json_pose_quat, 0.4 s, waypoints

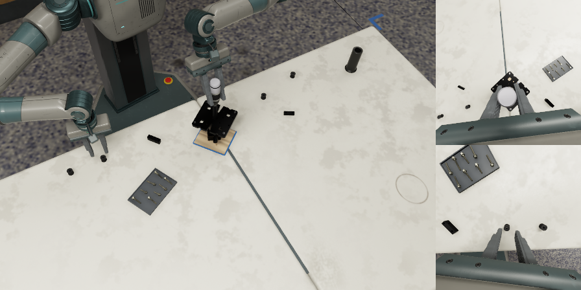R 457 -375 819, 0 0 -100, -32 -95 0, 36. L 620 -2 998, 35 -3 -94, -9 -100 -1, 33. Base. Camera 1322 -527 2128, -42 32 -85, 59 81 1
{"right": {"position": [0.457, -0.375, 0.819], "rotation": [0.002, -0.987, 0.162, 0.002], "gripper": 0.036}, "left": {"position": [0.620, -0.002, 0.998], "rotation": [0.005, 0.983, -0.047, 0.177], "gripper": 0.033}, "base": [0.000, 0.000, 0.000]}

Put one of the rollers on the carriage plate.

{"right": {"position": [0.457, -0.375, 0.818]}, "left": {"position": [0.620, 0.005, 1.046], "rotation": [0.006, 0.984, -0.044, 0.175], "gripper": 0.018}}
